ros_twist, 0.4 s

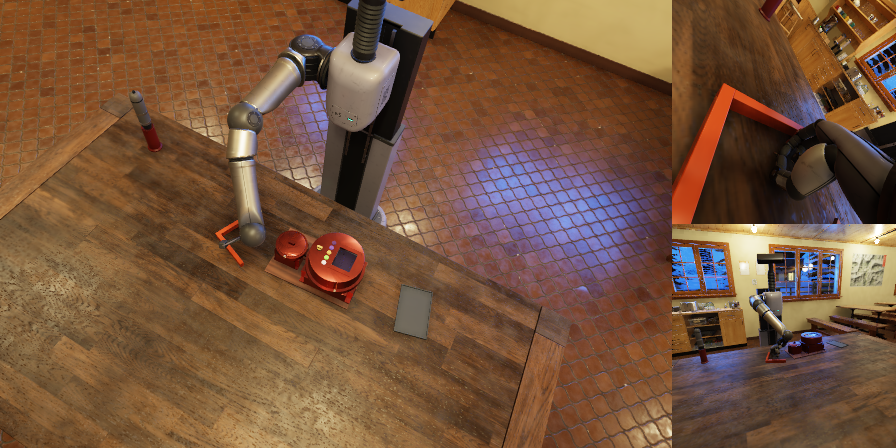R 462 -112 -4, -3 -2 -100, -80 -60 4, 0, tips 15 34 89, 16 45 90, 6 37 60, -8 33 53. Base. Camera 973 336 1168, -50 -17 -85, -48 87 10

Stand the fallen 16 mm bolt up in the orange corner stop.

twist: {linear: {x: 0.000, y: -0.001, z: -0.001}, angular: {x: 0.00, y: 0.00, z: 0.00}}
gripper: {position: 0.000}
thumb: {thumb_x: 0.000, thumb_y: 0.000, thumb_z: 0.000}
index: {index_x: 0.000, index_y: 0.000, index_z: 0.000}
middle: {middle_x: 0.000, middle_y: 0.000, middle_z: -0.008}
ring: {ring_x: 0.000, ring_y: 0.000, ring_z: -0.003}
cmd_vel: {linear: {x: 0.000, y: 0.000}, angular: {z: 0.000}}
